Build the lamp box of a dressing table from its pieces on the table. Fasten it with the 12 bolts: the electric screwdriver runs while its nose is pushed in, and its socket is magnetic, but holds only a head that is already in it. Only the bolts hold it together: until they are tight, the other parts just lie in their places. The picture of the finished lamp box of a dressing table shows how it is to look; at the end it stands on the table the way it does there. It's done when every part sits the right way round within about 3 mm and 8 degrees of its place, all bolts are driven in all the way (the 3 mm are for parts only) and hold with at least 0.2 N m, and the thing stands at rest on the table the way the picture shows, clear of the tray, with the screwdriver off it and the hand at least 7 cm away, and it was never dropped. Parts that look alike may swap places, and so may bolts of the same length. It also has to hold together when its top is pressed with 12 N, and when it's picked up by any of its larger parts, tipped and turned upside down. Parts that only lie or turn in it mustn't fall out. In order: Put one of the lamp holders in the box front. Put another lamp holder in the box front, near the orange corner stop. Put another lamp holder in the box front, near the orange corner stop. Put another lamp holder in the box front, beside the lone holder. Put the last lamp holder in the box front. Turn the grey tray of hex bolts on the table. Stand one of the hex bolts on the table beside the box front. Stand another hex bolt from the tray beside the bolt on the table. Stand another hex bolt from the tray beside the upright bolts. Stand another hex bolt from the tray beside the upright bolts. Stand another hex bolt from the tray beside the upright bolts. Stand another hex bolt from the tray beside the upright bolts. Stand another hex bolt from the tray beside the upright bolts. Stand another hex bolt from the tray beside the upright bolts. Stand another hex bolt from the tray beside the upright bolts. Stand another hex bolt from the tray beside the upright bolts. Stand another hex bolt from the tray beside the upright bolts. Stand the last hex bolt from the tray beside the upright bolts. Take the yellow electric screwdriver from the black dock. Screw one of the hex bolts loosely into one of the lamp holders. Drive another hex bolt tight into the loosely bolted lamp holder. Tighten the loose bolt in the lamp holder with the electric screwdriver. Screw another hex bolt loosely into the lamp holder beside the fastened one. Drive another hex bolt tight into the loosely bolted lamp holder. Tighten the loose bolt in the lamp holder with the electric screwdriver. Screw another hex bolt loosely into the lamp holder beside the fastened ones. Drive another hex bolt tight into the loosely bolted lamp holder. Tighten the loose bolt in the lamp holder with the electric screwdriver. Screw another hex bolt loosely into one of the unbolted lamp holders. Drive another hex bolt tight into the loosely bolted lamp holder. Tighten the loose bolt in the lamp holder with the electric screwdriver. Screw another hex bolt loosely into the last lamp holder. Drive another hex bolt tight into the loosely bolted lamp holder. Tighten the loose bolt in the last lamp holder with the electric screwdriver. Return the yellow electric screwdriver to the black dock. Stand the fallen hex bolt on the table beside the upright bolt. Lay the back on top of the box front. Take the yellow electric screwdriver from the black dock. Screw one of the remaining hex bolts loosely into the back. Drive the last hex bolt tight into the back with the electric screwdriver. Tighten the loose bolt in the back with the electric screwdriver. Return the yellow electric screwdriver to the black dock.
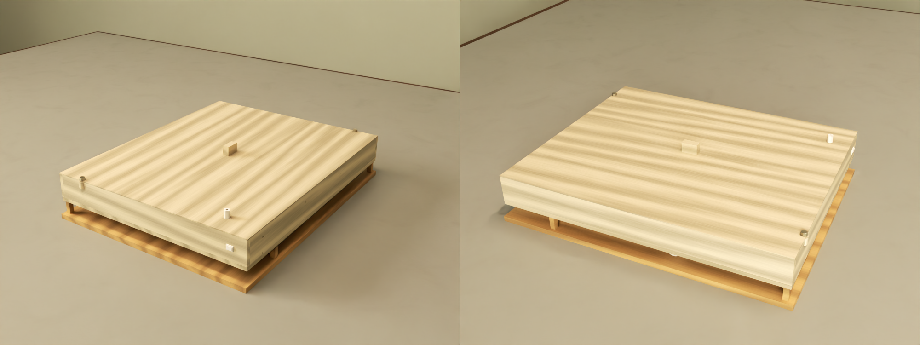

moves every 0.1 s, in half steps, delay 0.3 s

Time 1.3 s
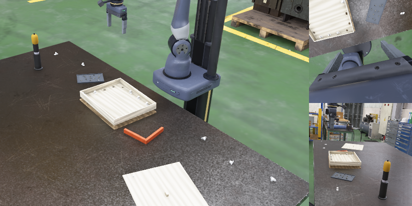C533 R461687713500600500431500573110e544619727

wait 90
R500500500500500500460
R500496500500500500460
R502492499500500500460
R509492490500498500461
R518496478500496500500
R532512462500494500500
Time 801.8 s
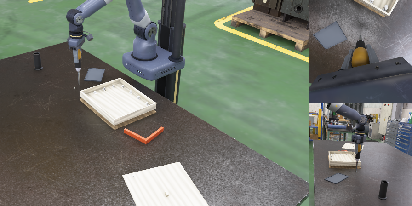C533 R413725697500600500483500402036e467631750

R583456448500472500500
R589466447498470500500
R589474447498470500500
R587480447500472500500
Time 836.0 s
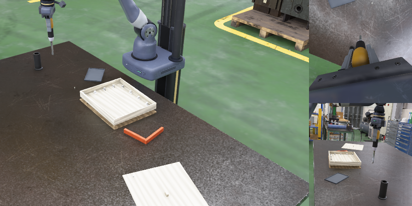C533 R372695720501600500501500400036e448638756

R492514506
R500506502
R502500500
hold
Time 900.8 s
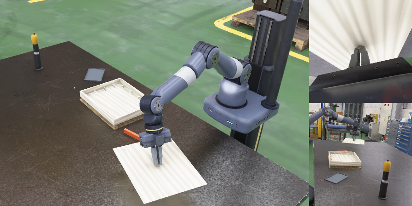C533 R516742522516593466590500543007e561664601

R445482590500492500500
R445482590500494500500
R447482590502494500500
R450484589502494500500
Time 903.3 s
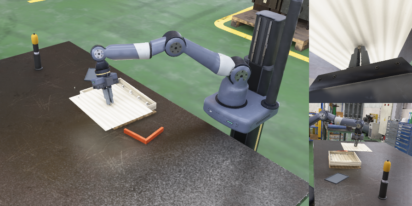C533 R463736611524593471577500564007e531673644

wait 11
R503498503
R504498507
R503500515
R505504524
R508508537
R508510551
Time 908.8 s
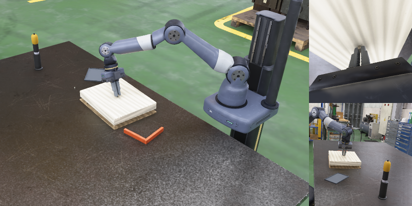C533 R468751653524593471577500564007e533667665

hold
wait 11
R502498499500500500515
R502498499500500500514
hold
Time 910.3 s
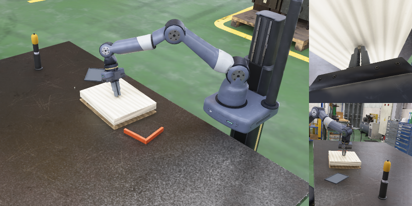C533 R468751653524593471577500564007e533667665

hold
hold
hold
hold
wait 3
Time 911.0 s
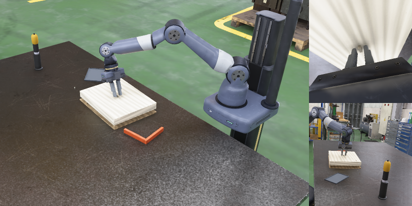C533 R468751653524593471577500564021e533667665

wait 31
R502496500
R502490500500500500540
R502474500502500500540
R502458499501500502540
R502440482503492505540
R503426462506484510540
R506422442509478513500
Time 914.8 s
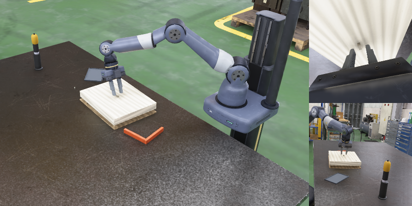C533 R468747653524593471577500564036e534666665

R508424432511476515500
R507426428513474515500
R509424428513472515500
R509426428511472515500
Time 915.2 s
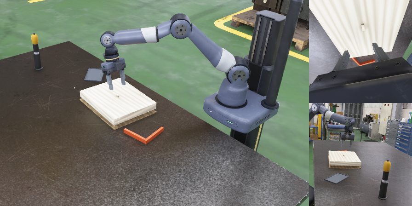C533 R469732644520596479568502573072e539657659

R509428428510474517500
R507432428510476519500
R506438432508478516500
R504456441507480512500
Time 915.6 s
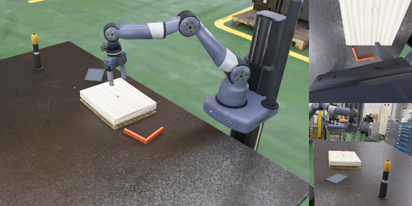C533 R470716628511599491552502586080e546650649

R504472456506484508500
R504490474503492505500
R502502490
R502504499500500500500
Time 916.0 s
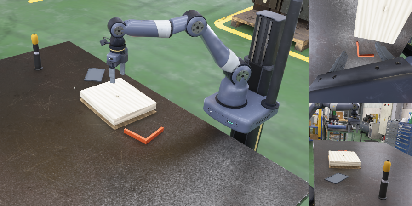C533 R471704614501600499537501593080e551646641

hold
hold
hold
hold
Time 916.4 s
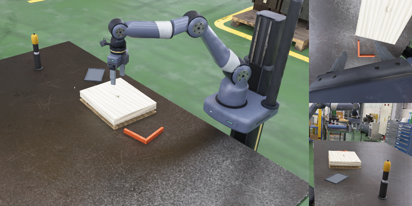C533 R471705611500600500535500594080e551647639

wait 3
B500498500
B500493500
B500487500
B500480500
B500474500
B500468500
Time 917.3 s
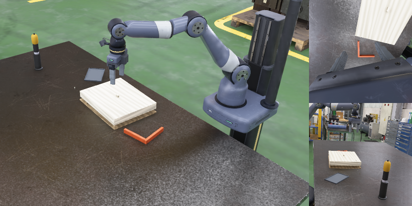C533 R470704612500600500535500594080e551647640

B500463500
B500457500
B500453500
B501448500
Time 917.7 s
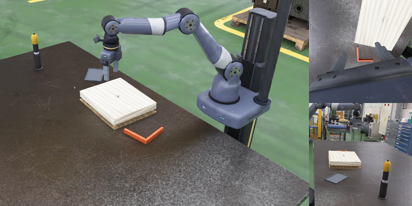C533 R462704621500600500535500594080e543647647

B501445500
B500439500
B500435499
B500433499
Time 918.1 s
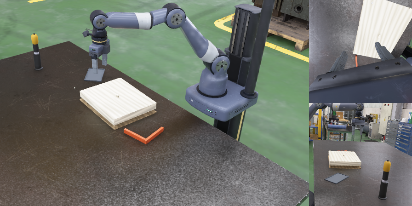C533 R447704637500600500535500594080e529647662

B500431500
B500430500
B501427500
B501427500
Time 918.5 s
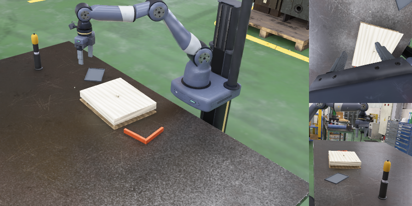C533 R427705658500600500535500594080e510647683

B500426500
B500428500
B500429500
B500431500
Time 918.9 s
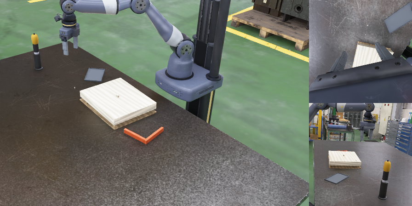C533 R405705681500600500535500594080e488647705

B500432500
B501435500
B501437500
B500440499
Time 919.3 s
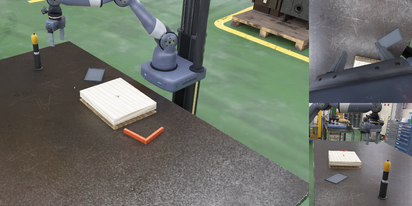C533 R384705704500600500535500594080e467647728

B500445499
B500450500
B500453500
B500459500
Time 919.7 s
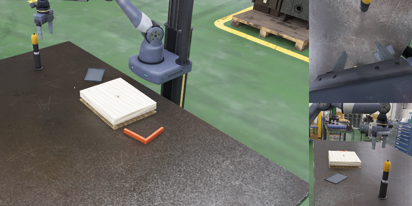C533 R365705724500600500535500594080e448647749

B500464500
B500470500
B500476500
B500481500
